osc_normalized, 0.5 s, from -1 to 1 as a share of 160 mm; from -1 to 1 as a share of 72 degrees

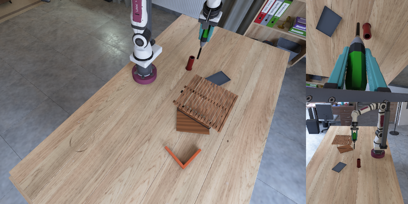R 271 164 303, 2 28 -96, -100 -8 -4, 31. Camera 410 -489 725, -28 41 -87, 82 57 0

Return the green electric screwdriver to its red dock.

[-0.272, 0.411, -0.321, 0.016, 0.038, 0.380, 0.48]
